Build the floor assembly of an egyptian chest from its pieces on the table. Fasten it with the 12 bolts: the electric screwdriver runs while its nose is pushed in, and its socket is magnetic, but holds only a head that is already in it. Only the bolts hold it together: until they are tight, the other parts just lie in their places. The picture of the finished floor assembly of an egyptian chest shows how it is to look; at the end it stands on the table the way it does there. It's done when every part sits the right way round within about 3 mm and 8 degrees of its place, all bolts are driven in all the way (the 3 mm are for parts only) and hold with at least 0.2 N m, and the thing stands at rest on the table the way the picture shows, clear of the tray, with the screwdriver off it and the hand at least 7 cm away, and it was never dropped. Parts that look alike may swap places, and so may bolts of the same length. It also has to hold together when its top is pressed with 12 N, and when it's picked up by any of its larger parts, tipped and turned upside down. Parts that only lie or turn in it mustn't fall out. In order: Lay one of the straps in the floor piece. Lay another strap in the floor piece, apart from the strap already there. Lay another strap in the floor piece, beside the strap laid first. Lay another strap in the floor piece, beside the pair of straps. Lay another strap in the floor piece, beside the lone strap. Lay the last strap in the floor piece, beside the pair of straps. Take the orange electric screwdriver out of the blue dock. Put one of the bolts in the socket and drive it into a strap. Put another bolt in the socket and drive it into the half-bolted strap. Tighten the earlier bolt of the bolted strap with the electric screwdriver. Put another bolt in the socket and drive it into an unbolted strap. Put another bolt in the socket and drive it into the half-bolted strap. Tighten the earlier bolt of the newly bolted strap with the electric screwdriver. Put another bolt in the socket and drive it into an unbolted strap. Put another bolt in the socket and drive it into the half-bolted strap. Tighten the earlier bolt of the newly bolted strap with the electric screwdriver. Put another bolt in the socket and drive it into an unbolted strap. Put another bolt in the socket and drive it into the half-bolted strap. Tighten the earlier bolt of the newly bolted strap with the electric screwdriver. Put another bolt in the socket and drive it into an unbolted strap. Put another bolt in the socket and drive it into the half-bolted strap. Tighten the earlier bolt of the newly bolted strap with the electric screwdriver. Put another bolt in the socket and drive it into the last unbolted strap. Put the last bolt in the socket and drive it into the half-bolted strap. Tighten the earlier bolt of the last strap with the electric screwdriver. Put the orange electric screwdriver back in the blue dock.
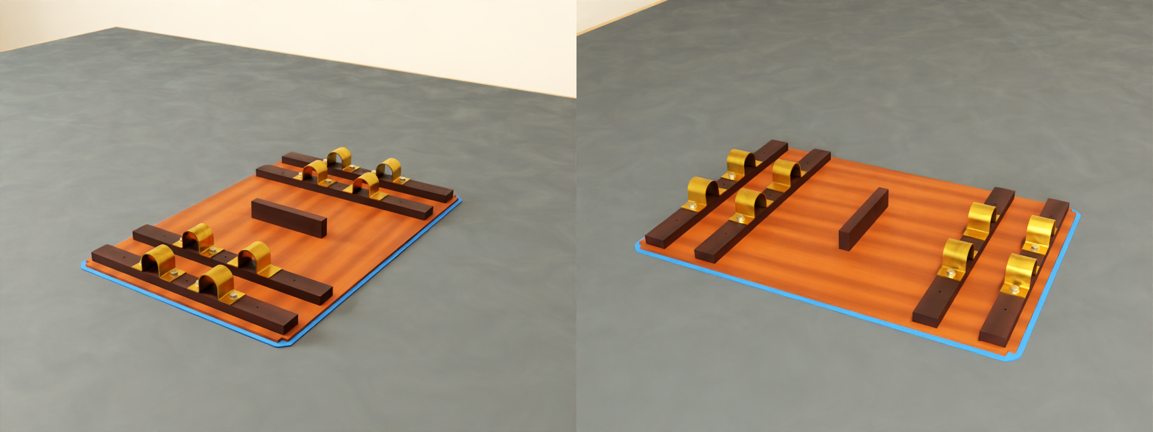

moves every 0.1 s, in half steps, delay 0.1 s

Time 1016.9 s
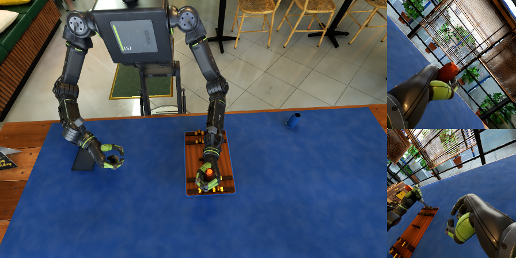C557 R428675329590543510510500401002t518534606i518559608m506544574r490540566l479539560e344668414 L496661293425496434434511575000t535436602i520462568m505464568r491468564l478470562e525671417

L501498504
Li501491489
L500498503
L499498501
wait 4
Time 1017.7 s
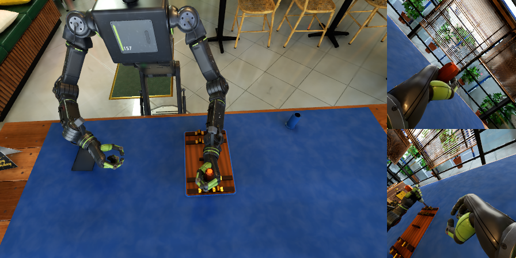C557 R428675329590543510510500401002t518534606i518559608m506544574r490540566l479539560e344668414 L496661293425496434434511575000t535436602i520463568m505464568r491468564l478470562e525671417

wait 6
Lm500490491
Li501490490
hold
hold
hold
L500500500
L500502500
L499506501
L500508500m500490490
L500510500
Lr499489488
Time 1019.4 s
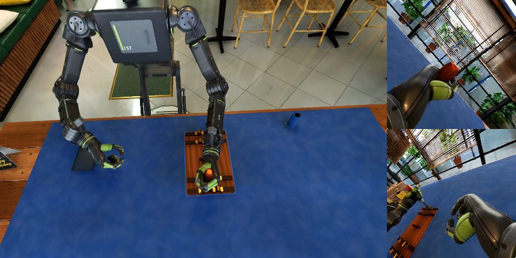C557 R428675329590543510510500401002t518534606i518559608m506544574r490540566l479539560e345668414 L496662293425496434434511575000t535436602i520462568m506464568r491468564l478470562e525671417

hold
L501506501
hold
hold
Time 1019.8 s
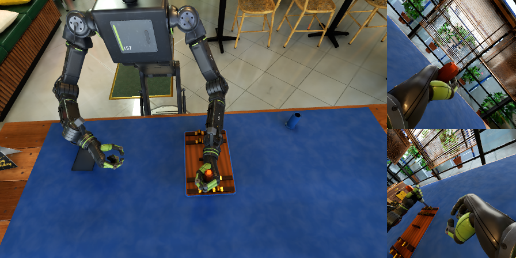C557 R428675329590543510510500401002t518534606i518559608m506544574r490540566l479539560e345668414 L496663293425497434434511575000t535436602i520462568m506464568r491468564l478470562e525671417

hold
hold
hold
hold
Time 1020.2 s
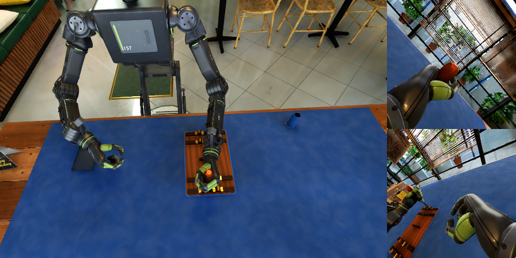C557 R428675329590543510510500401002t518534606i518559608m506544574r490540566l479539560e345668414 L496663293425497434434511575000t535436602i520462568m506464568r491468564l478470562e525671417

L501502504r498489489
L501500504
L503498503
L503498503
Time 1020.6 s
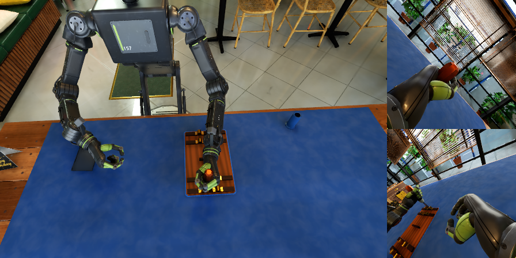C557 R428675329590543510510500401002t518534606i518559608m506544574r490540566l479539560e345668414 L496662293425497434434512575000t535436602i520462568m506464568r491468564l478470562e525671417

L503498503
hold
hold
hold
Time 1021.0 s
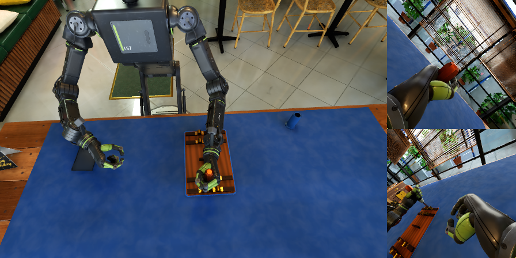C557 R428675329590543510510500401002t518534606i518559608m506544574r490540566l479539560e345668414 L496662293425496434434511575000t535436602i520462568m506464568r491468564l478470562e525671417

hold
hold
Lr499489489
hold
hold
hold
Lm499490490
Li501491489
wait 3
Rt500499500i500502500 Lr499488490
R493500504501498501500t500491500i499509500
R480504511501492501500t500493501i499506500 L503500503500496500500
R460508519500486503500t499489500i498511500 L504498502500494500500
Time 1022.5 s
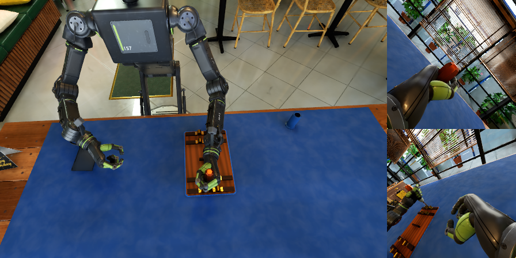C557 R426675330589543512513501401012t518528606i518566608m506544574r490540566l479539560e343667414 L496662293425496434434511574000t535436602i520463568m505464568r491468564l478470562e524672417

R441514528498480504500t499491501i499508500 L503496500500492500500m500490490
R426514535498474507500t498490501i498511500 L503492500499492499500
R418516539498472510500t498489508i499512509 L501484501r499489489
R417516540497474514500t499492506i499509508 L501474501
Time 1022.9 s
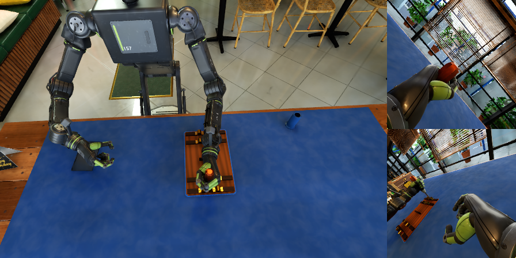C557 R413678336585547525527501404027t516518608i516576608m506544574r490540566l479539560e338665417 L497662292429496430430511571000t535436602i520463568m505464568r491468564l478470562e522673418

R415516542495474518500t500491511i500513514 L501466501l499490485
R415514542494476522500t500489511i500508510 L500474503501500499500i501490490
R417514540492478527500t500490509 L498482504
R418516542491480531500t502494504i500502501 L500488503
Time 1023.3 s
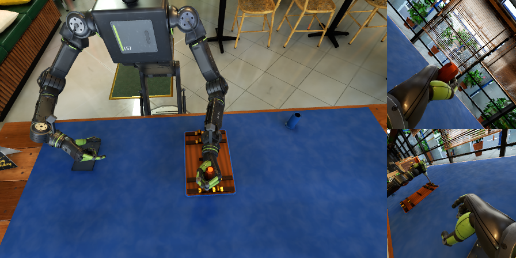C557 R394683345571560537544503410048t515504622i515592625m506544574r490540566l479539560e330660421 L497657292429496430430511570000t535436602i520463568m505464568r491468564l478470562e525671417

R420516543488482534500t502498501i500502500 L500492503
R418516545485484536500t501499500e453454531 L500494503
R420516543485486539500t498499500
R421516545482488542500
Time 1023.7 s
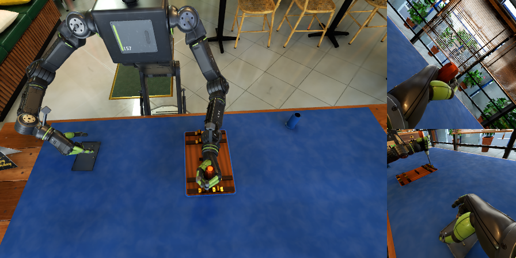C557 R375688354548579537554507416053t517501624i515593625m506544574r490540566l479539560e320651427 L497656293429496430430511571000t535436602i520462568m505464568r491468564l478470562e526671417

R424518545479490545500
R435518539481492541500 L501496501m500490491l500490485
R450520531486494532500
R471520519492496521500
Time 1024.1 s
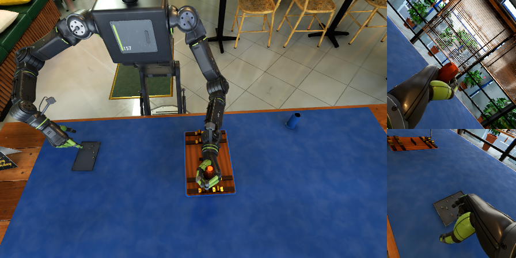C557 R357694363517595527556513418053t515500624i515593625m506544574r490540566l479539560e309637439 L497656293429496430430511571000t535436602i520462568m505464568r491468564l478470562e526671417

R488514508
R498506504499500501500
R500502503
hold
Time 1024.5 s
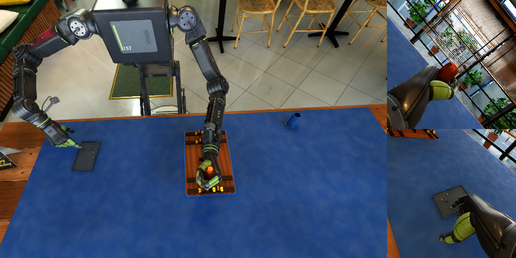C557 R356696363513596525556514418053t515500624i515593625m506544574r490540566l479539560e309637440 L497656292429496430430511571000t535436602i520462568m505464568r491468564l478470562e526671417

Lr498489489
Lm500490490
hold
R501498501
Lr499489489
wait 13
Li502491489
hold
hold
hold
hold
hold
Li501490490
hold
hold
hold
hold
hold
Lr499489489
hold
hold
hold
hold
Li501490490
hold
hold
Ll500489484
hold
hold
hold
hold
hold
hold
hold
Ll500489485
hold
hold
hold
hold
hold
Ll499490485
Li500490490
hold
hold
Lm499490490
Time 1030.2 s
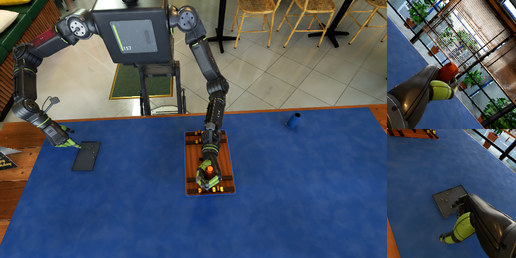C557 R355696363513596525556514418053t515500624i515593625m506544574r490540566l479539560e309637440 L497656293429496430430511571000t535436602i520462568m505464568r491468564l478470562e526671417

hold
Li501491489
hold
hold
hold
Li502490490
hold
Lm500490491
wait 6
Lm500490490
hold
Li501490490
hold
hold
R501500499
R502506493
R502512490
R500516492499500501500
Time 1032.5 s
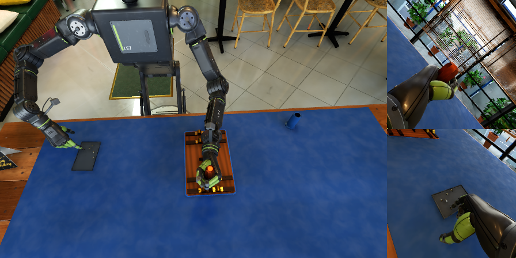C557 R356697362513596525556514419053t515500624i515593625m506544574r490540566l479539560e310638439 L497656293429496430430511571000t535436602i520462568m505464568r491468564l478470562e526671417

R502512496
R500506500
R498502507
R498500513
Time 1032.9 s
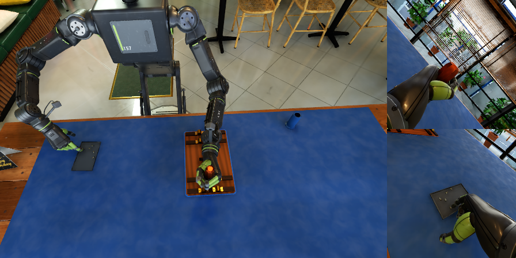C557 R356700361513596525556514418053t515500624i515593625m506544574r490540566l479539560e311640438 L497656293429496430430511571000t535436602i520462568m505464568r491468564l478470562e526671417

R501498516
R504496516
R507496516
R508498514
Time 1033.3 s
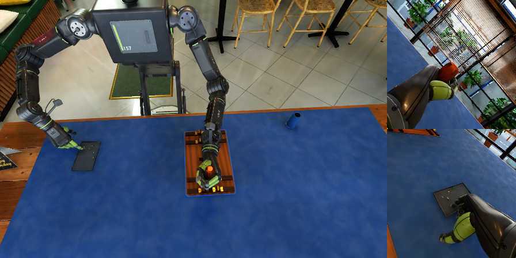C557 R356700365512596525556514418053t515500624i515593625m506544574r490540566l479539560e309638441 L497656293429496430430511571000t535436602i520462568m505464568r491468564l478470562e526671417

R510498513
R512498510 Ll500489485
R513496507
R515496505
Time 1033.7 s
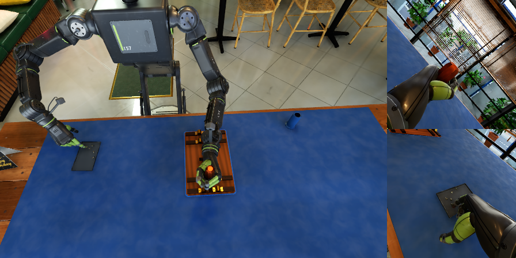C557 R358700366512596525556514418053t515500624i515593625m506544574r490540566l479539560e309637441 L497656293429496430430511571000t535436602i520462568m505464568r491468564l479470562e526671417

R513498502
R510498502t500502500i500497500
R506494503t500506497i500489490
R503488503t501511490i501486482
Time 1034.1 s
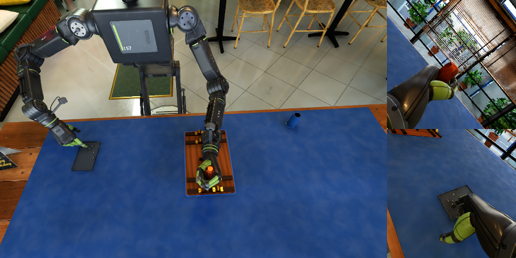C557 R360700366513596525556514418051t515501624i515591625m506544574r490540566l479539560e309638441 L497656293429496430430511571000t535436602i520462568m505464568r491468564l479470562e526671417

R501482499t501513483i501489484
R504478496499504499500t500510485i501491492 Ll500489486
R506482492496510498500t500510492i501489499
R507490487494514497500t500510497i501488500
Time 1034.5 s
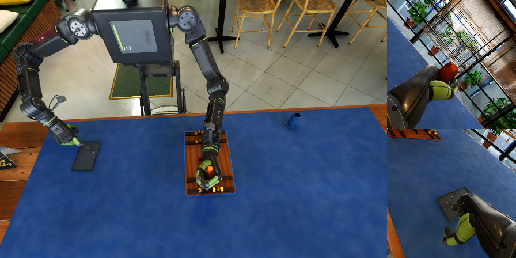C557 R361696365514596523553512416025t516518607i517572608m506544574r490540566l479539560e309637441 L497656293429496430430511571000t535436602i520462568m505464568r491468564l479469562e526671417

R509498486493516496500t501512499i501488500
R512502486493516496500i501495500 Li500491489l499490485
R513506485493518496500i501495500
R512510483492518497500t501505500
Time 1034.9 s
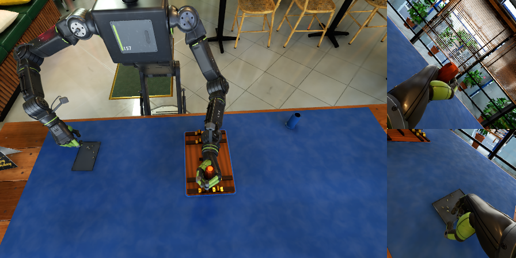C557 R363697362519597517545508411009t517529606i518563608m506544574r490540566l479539560e309637441 L497656293429496430430511571000t535436602i520463568m505464568r491468564l478470562e526671417

R510514485493516498500t500502500i500499499
R510518485493516498500t500503498i501492497m500500498r500500499l500500499
R510518488493514498500t501511494i502485492m500500497r500500497l501500497
R509514492496510498500t503517490i504481488m500500497 Li501490489
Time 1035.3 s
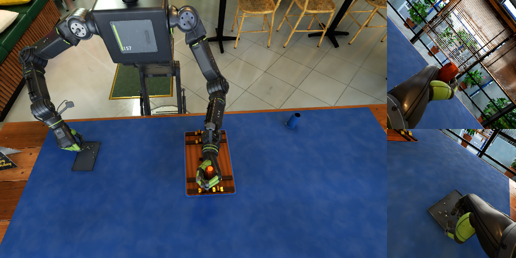C557 R365701357522597509532502405000t517535604i521553605m506544573r490541565l479539558e311643442 L497656293429496430430511571000t535436602i519463568m505464568r491468564l478470562e526671417

R504508496497506500500t502514494i500490494m500500497r500500497l501501497
Rt500496504i497510505m500500503r500500502l500500502
Rr500500502l500500502
hold
